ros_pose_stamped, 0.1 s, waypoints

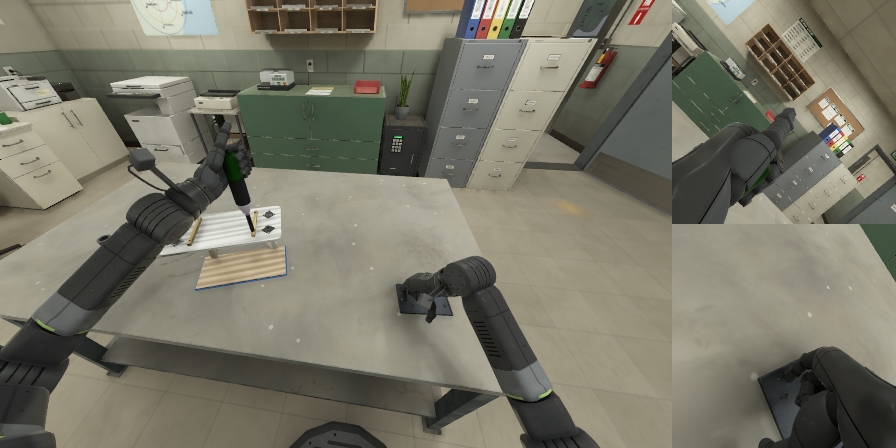R 450 -166 789, -15 -13 -98, 77 60 -20, 47, tips 15 5 123, 15 89 124, 6 43 74, -10 40 66, -22 40 59. L 550 243 1173, 54 -84 7, -83 -54 -14, 0, tips 65 -95 80, 22 -41 77, 5 -39 77, -11 -36 75, -29 -44 76. Base. Head 7 38. Camera 103 12 1376, 75 10 -65, 13 -99 -1
right_pose: {position: {x: 0.4500, y: -0.1660, z: 0.7886}, orientation: {x: -0.436, y: -0.895, z: 0.091, w: 0.042}}
right_gripper: {position: 0.0467}
right_thumb: {thumb_x: 0.0150, thumb_y: 0.0046, thumb_z: 0.1231}
right_index: {index_x: 0.0147, index_y: 0.0892, index_z: 0.1237}
right_middle: {middle_x: 0.0065, middle_y: 0.0433, middle_z: 0.0739}
right_ring: {ring_x: -0.0097, ring_y: 0.0404, ring_z: 0.0660}
right_little: {little_x: -0.0217, little_y: 0.0396, little_z: 0.0595}
left_pose: {position: {x: 0.5499, y: 0.2431, z: 1.1734}, orientation: {x: 0.575, y: -0.370, z: 0.665, w: 0.302}}
left_gripper: {position: 0.0000}
left_thumb: {thumb_x: 0.0652, thumb_y: -0.0951, thumb_z: 0.0797}
left_index: {index_x: 0.0216, index_y: -0.0415, index_z: 0.0773}
left_middle: {middle_x: 0.0047, middle_y: -0.0393, middle_z: 0.0770}
left_ring: {ring_x: -0.0108, ring_y: -0.0357, ring_z: 0.0753}
left_little: {little_x: -0.0285, little_y: -0.0438, little_z: 0.0758}
base: {forward: 0.0000, left: 0.0000, turn_left: 0.000}
head: {pan: 0.129, tilt: 0.659}

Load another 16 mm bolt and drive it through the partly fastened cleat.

right_pose: {position: {x: 0.4591, y: -0.1646, z: 0.7885}, orientation: {x: -0.436, y: -0.895, z: 0.091, w: 0.043}}
right_gripper: {position: 0.0468}
right_thumb: {thumb_x: 0.0145, thumb_y: 0.0046, thumb_z: 0.1228}
right_index: {index_x: 0.0147, index_y: 0.0894, index_z: 0.1237}
right_middle: {middle_x: 0.0065, middle_y: 0.0434, middle_z: 0.0734}
right_ring: {ring_x: -0.0097, ring_y: 0.0404, ring_z: 0.0661}
right_little: {little_x: -0.0217, little_y: 0.0396, little_z: 0.0596}
left_pose: {position: {x: 0.5519, y: 0.2437, z: 1.1687}, orientation: {x: 0.572, y: -0.363, z: 0.668, w: 0.307}}
left_gripper: {position: 0.0005}
left_thumb: {thumb_x: 0.0640, thumb_y: -0.0957, thumb_z: 0.0798}
left_index: {index_x: 0.0216, index_y: -0.0418, index_z: 0.0726}
left_middle: {middle_x: 0.0047, middle_y: -0.0406, middle_z: 0.0713}
left_ring: {ring_x: -0.0110, ring_y: -0.0365, ring_z: 0.0711}
left_little: {little_x: -0.0286, little_y: -0.0433, little_z: 0.0741}
base: {forward: 0.0002, left: -0.0002, turn_left: 0.000}
head: {pan: 0.135, tilt: 0.659}
